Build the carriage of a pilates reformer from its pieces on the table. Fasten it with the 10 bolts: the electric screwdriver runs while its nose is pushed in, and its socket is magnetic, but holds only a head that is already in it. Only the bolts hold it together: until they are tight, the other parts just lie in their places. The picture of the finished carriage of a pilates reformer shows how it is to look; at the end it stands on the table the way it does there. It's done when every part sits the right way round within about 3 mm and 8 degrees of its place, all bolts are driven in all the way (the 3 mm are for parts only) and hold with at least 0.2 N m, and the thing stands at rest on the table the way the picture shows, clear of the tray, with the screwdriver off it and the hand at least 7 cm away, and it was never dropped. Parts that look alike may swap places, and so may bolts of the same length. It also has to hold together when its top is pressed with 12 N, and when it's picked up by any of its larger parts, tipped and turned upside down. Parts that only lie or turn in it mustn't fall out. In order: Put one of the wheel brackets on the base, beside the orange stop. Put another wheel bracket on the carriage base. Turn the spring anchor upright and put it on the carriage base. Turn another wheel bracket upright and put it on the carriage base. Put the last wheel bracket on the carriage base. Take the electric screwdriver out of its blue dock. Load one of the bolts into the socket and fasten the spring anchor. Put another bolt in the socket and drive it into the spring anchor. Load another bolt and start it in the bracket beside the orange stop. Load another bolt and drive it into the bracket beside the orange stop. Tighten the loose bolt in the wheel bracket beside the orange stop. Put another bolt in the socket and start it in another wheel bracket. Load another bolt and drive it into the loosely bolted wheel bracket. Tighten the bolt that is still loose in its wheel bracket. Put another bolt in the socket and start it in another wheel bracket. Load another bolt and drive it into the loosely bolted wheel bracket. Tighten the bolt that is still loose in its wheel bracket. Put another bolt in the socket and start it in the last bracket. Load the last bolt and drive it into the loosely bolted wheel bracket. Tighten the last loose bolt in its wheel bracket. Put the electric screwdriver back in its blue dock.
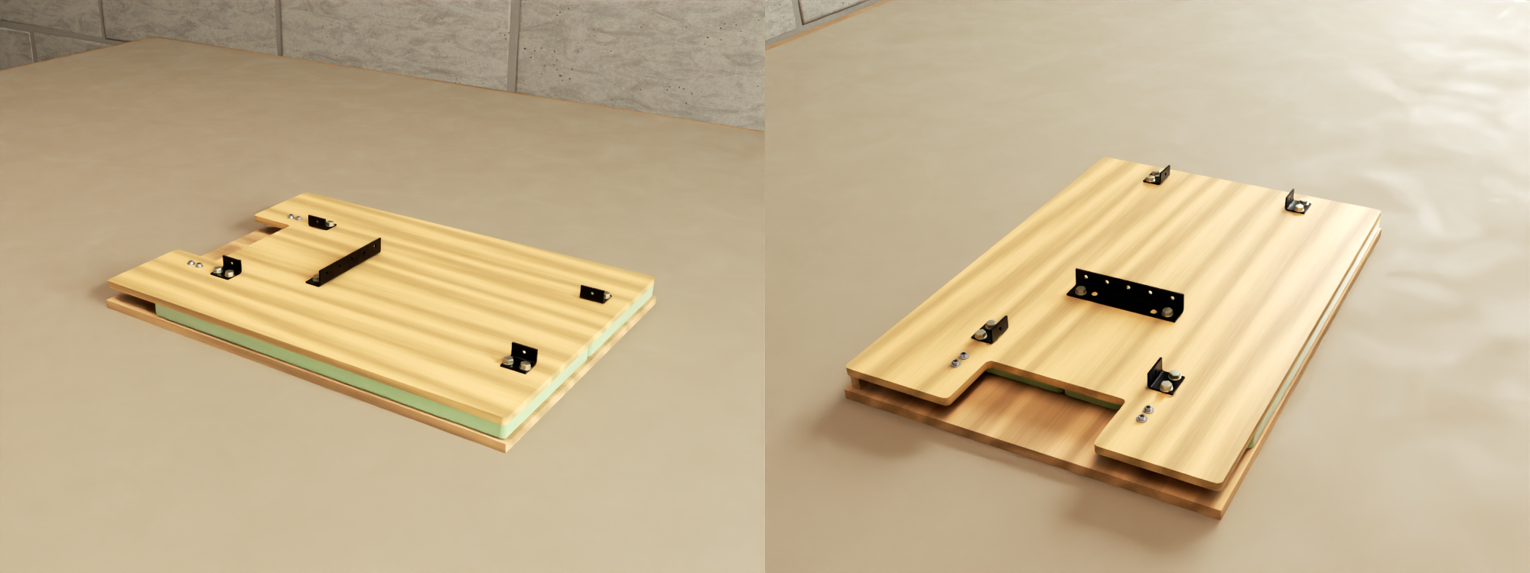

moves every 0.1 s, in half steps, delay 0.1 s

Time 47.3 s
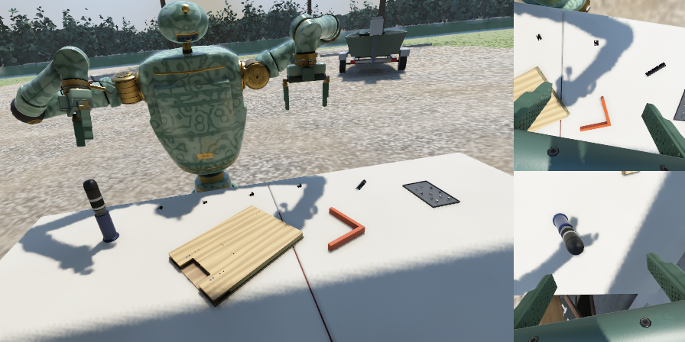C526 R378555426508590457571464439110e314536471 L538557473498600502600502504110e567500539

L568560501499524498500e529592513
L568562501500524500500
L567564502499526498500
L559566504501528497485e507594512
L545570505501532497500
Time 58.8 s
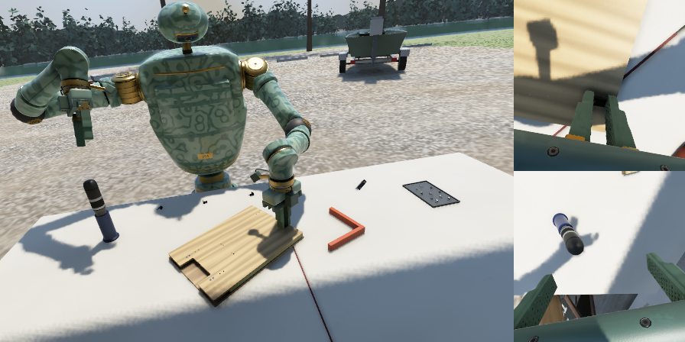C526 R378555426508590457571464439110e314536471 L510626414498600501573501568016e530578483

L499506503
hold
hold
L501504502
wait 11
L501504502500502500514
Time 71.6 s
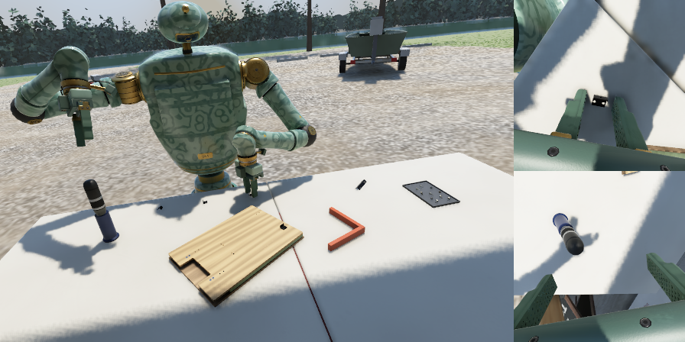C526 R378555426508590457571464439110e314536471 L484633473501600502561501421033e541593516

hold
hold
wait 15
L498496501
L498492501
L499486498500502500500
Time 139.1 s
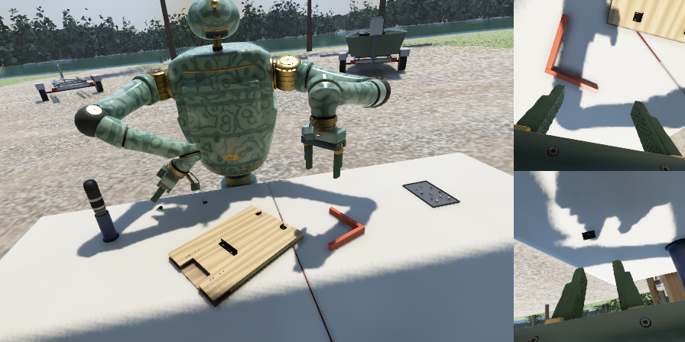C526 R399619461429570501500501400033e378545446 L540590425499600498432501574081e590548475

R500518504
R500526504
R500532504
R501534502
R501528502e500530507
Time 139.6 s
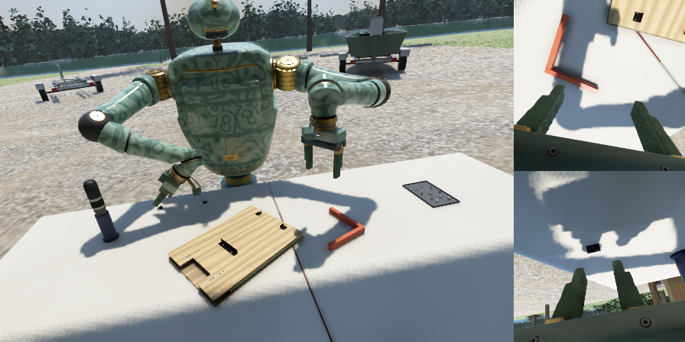C526 R399625462429570501500502400033e378550447 L540590425499600498432501574081e590548475

R501518502
R501510502
R499506503
R499504503
hold
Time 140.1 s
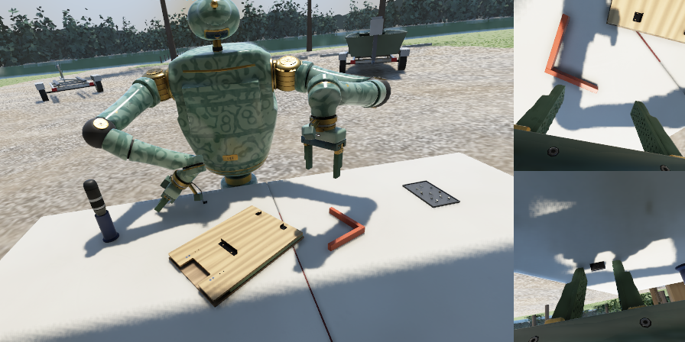C526 R399630462429570501500501400033e378555448 L540590425499600498432501574081e590548475

R501500502500500500468
hold
R500500500
hold
hold
hold
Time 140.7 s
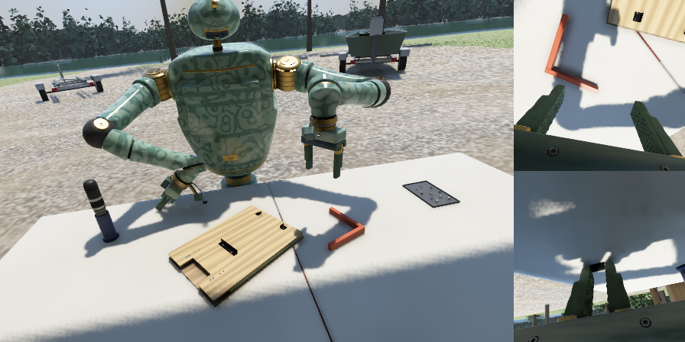C526 R399630462429570501500502400016e379555448 L540590425499600498432501574081e590548475

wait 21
R500496500
R500490500
R502484499500502496500
R504480495498504489500
R513484487498510478500
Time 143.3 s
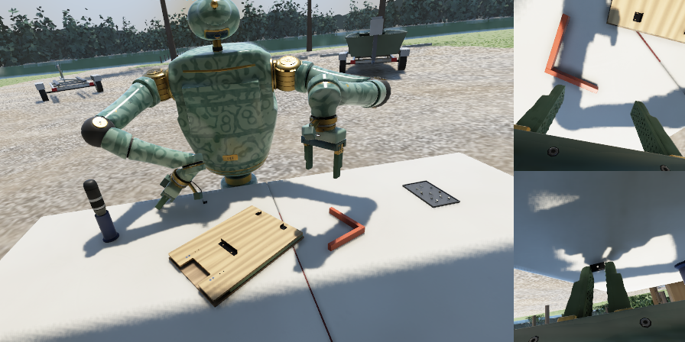C526 R399628462430571501500501400016e378553448 L540591425499600498432501574081e590548475

R523492479497516464500
R531500470494522452500e415520553
R536506462491524442500
R538508458485526437500
R538506458482526436500
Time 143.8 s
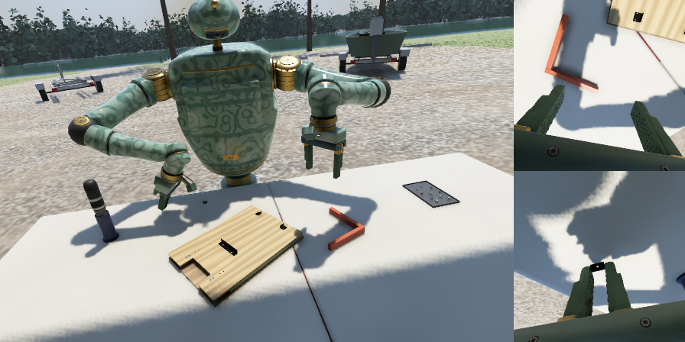C526 R406627455460591507484500401016e361555458 L540590425499600498432501574081e590548475

R538504454479528438500
R538504451474528438500
R537502449473526439500
R536496448469526441500
R533494447466526444500
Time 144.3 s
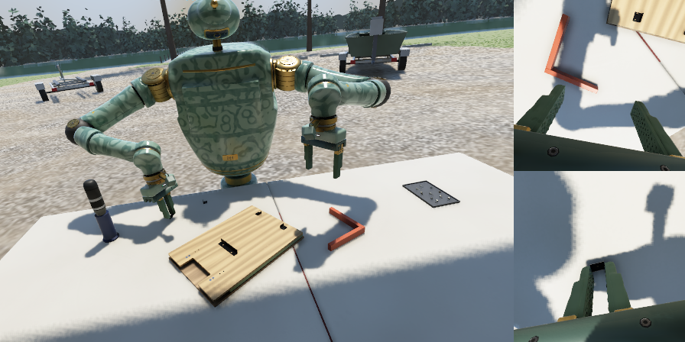C526 R417630443515598490459497409016e345560477 L540590425499600498432501574081e590548475

R533494450464526445500
R526496458468522454500
R521500469474518464500
R514506480484512477500
R507510489490508487500
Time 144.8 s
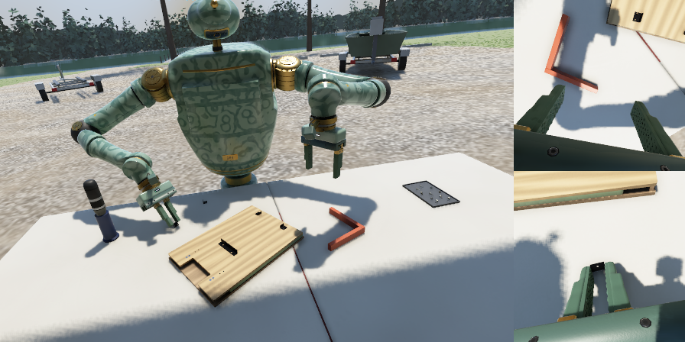C526 R425630430549576458439495421016e340565491 L540590425499600498432501574081e590548475

R506512494
R503512498
R503510501
hold
R501504502
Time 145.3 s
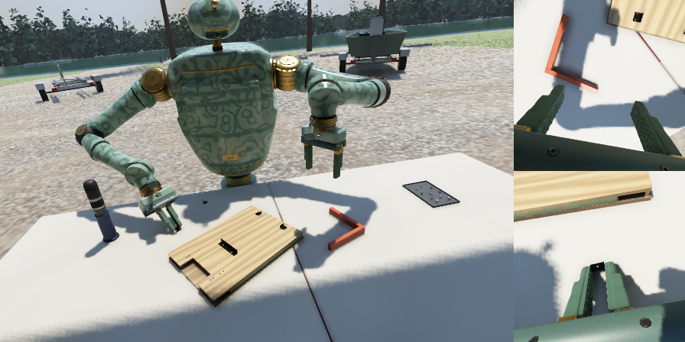C526 R426633428551572453436495424016e341569492 L540590425499600498432501574081e590548475

hold
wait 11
R503504501500500500515
hold
hold
hold
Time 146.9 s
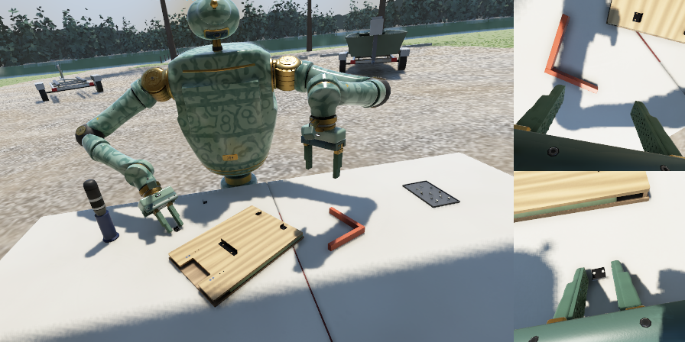C526 R426633428551571452435495424030e341569492 L539590425499600498432501574081e590548475

R505504504
R505500504
R505496504504498502500
R504490502511498510500
R502484499517500520500
R502484499526500531500
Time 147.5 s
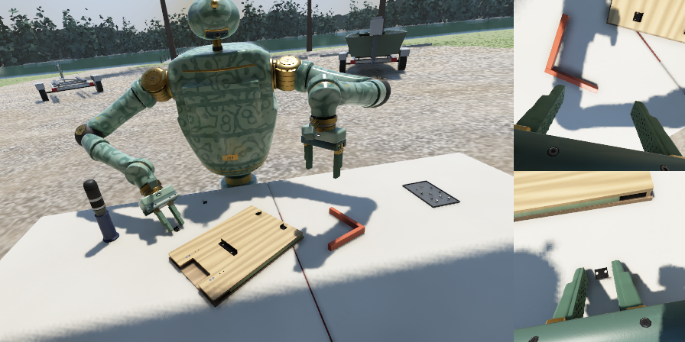C526 R426632428549574455436496423031e341568490 L540590426499600498432501574081e590548475

R500486500533500539504
R501488502540500546500
R499488503541500548497e566474400
R498486501538500543500
R498488501532500537500
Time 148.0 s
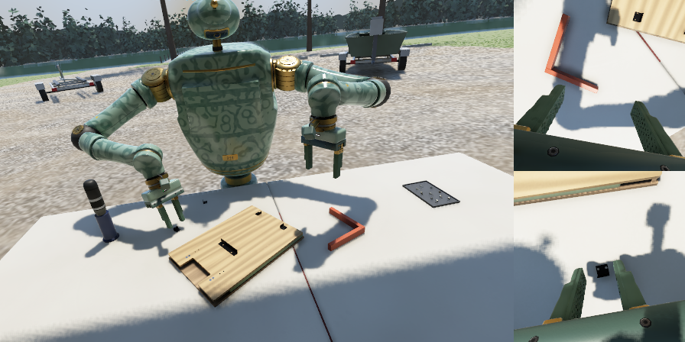C526 R426628429518596481437497422035e352564470 L540590425499600498432501574081e590548475

R499492503521500527500
R498494501512500516500
hold
R498498501
hold
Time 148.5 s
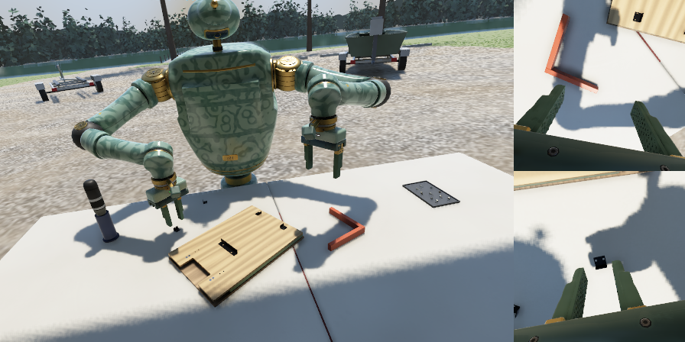C526 R426625429498600499438498422032e362559459 L540590425499600498432501574081e590548475

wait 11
R498506501
R498512501
R498520501
R498524501
R499524503
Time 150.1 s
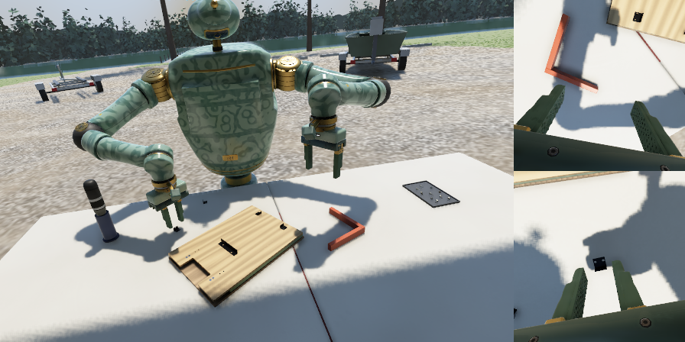C526 R425628429498600499438498422032e362561460 L540590425499600498432501574081e590548475

R501520502
R500514500
R500508500
hold
R501500502
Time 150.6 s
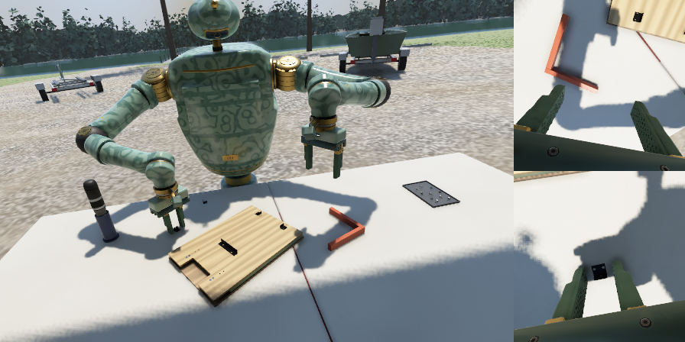C526 R425633429498600499438498422032e363563460 L540590425499600498432501574081e590548475

R501498502500500500468
hold
hold
hold
R500500500
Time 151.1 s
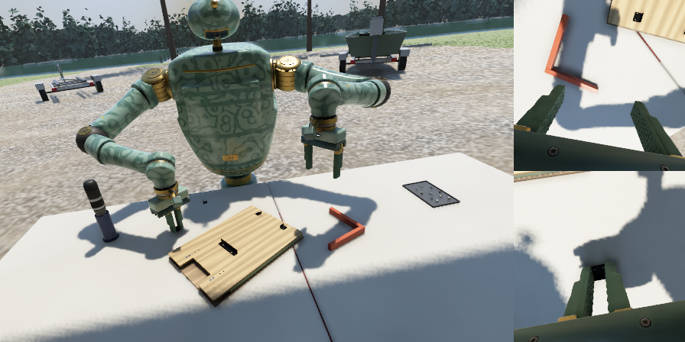C526 R425633429498600499438498422015e363563460 L540590425499600498432501574081e590548475

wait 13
R500498500
R500494500
R500486500500498500500
R502478499500492500500
R506474494500480500500
R510474485500458500500
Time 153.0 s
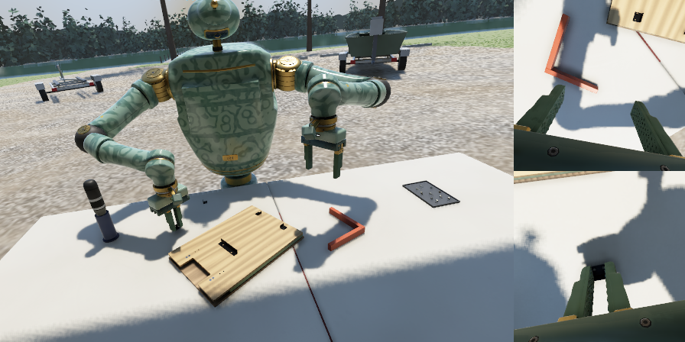C526 R425630429498600499440498420015e363562460 L540590425499600498432501574081e590548475

R517478478500436500500
R522484470500418500500
R525490468498406501500
R526492466498400501500
R526494466500400500500
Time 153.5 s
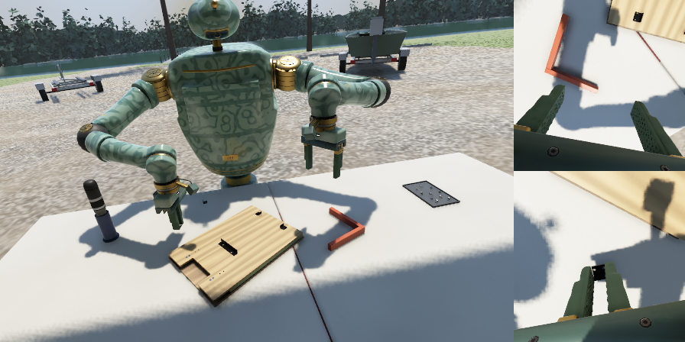C526 R429625421499600498500498400015e368561456 L540590425499600498432501574081e590548475

R526494466500398500500
R526494466497398499500
R526494466497398499500
R525494464499398498500
R525492464499398498500
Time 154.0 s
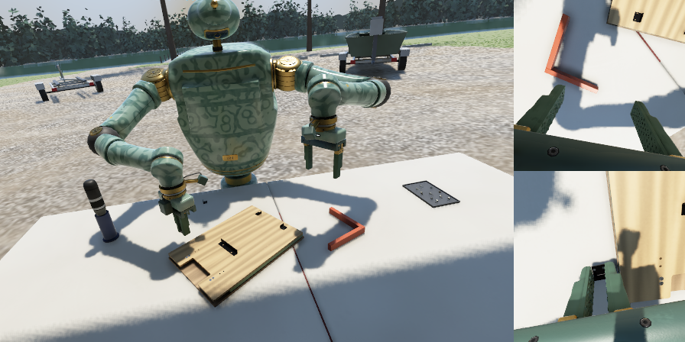C526 R436624410501600499582499442015e379563451 L540590425499600498432501574081e590548475

R526490466498398501500
R526492466497398499500
R524494467497402499500
R522496470497410499500
R520496476500422500500
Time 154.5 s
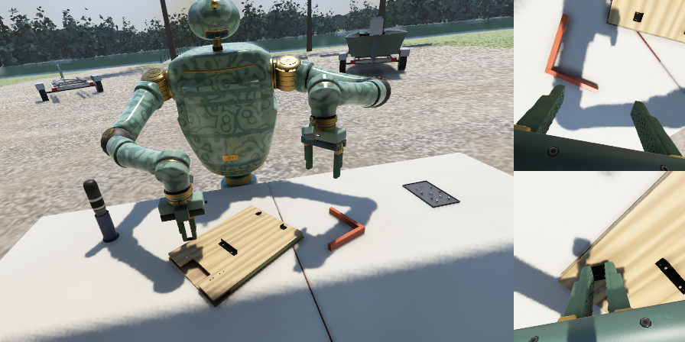C526 R445622400501600501594498533015e390564448 L540590425499600498432501574081e590548475

R515498482500446500500
R509498488497466499500
R502498496497484499500
hold
hold
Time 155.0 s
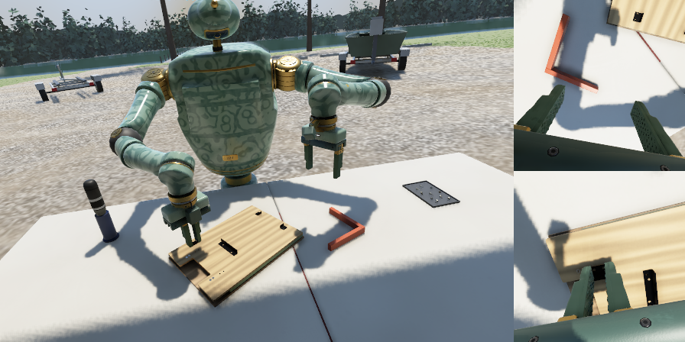C526 R449622395501600501570499571015e396564447 L540590425499600498432501574081e590548475

R500498500
hold
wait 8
R503504501
R503510498
R505516497500498500500
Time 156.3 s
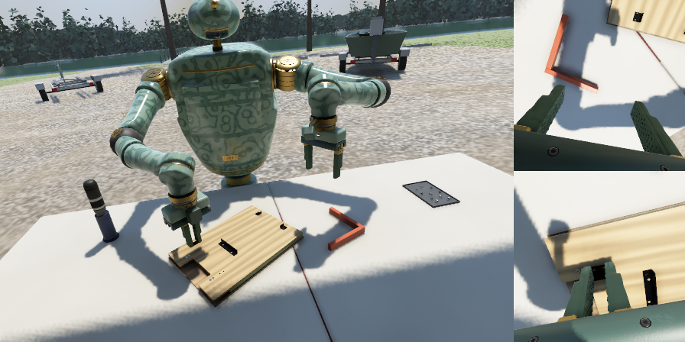C526 R449623395501600501570498571015e397564447 L540590425499600498432501574081e590548475

R505520497499498498500
R503518498499498498500
R503516498
R502510499
R502506499
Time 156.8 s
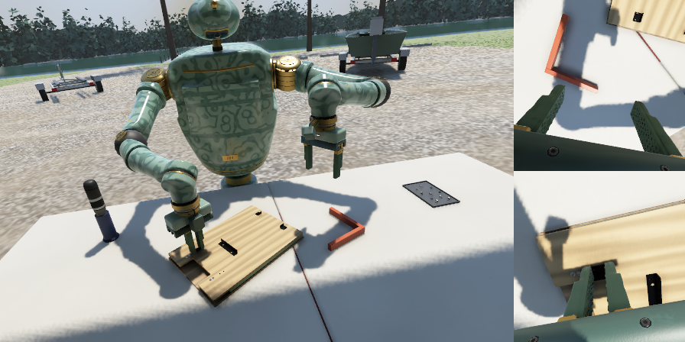C526 R450627394502600501569498572015e399566448 L540590425499600498432501574081e590548475

R500504500
hold
hold
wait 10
R498504501500500500514
R498504501500500500510
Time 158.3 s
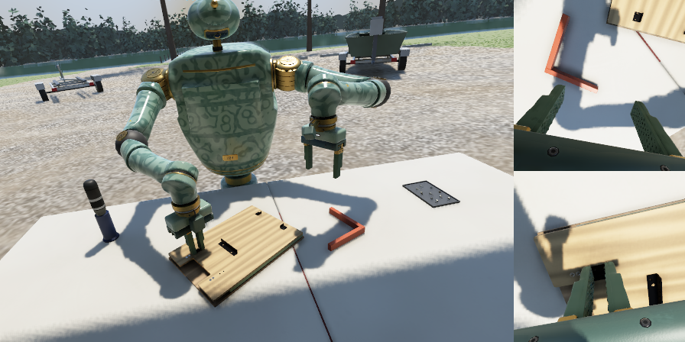C526 R450628394502600501569498572015e400566448 L540590426499600498432501574081e590548475

hold
hold
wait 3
R501502502502500499500
hold
hold
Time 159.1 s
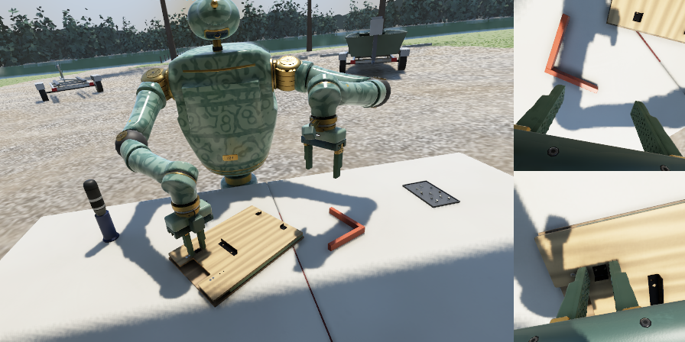C526 R450628394502600501569498572026e400566448 L540590426499600498432501574081e590548475

hold
hold
hold
hold
hold
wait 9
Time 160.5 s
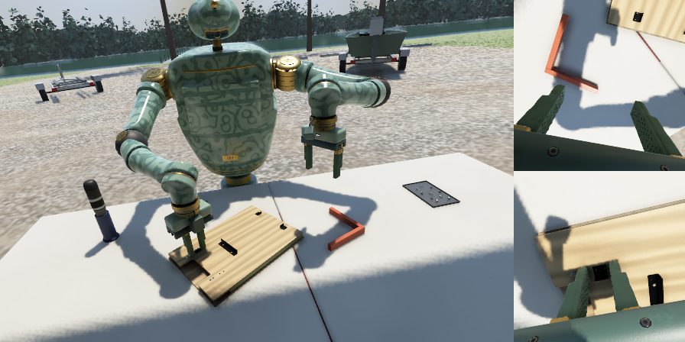C526 R450628394502600501569498572026e400566448 L540590426499600498432501574081e590548475

hold
hold
hold
hold
hold
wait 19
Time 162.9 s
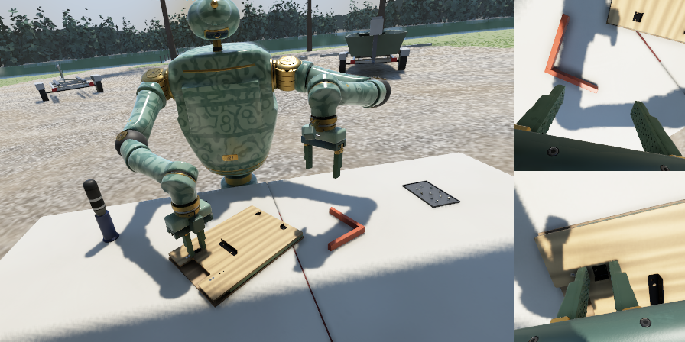C526 R450628394502600501569498572026e400566448 L540590426499600498432501574081e590548475

hold
hold
hold
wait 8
R501498502
R501492502
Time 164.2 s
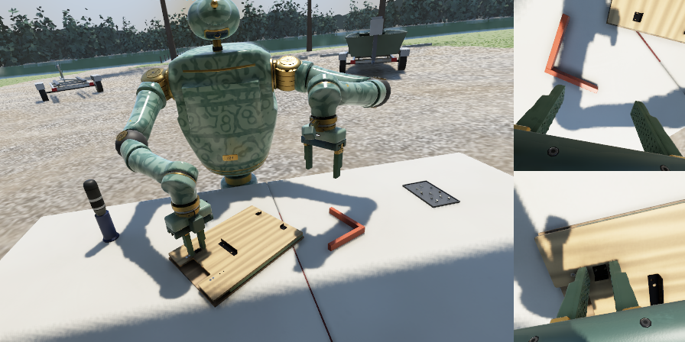C526 R450628394502600501569498572026e400566448 L540590425499600498432501574081e590548475

R500482507500496500500
R497476518500492500504
R495478538500484500500
R492482556500476500500
R490490576502470499500
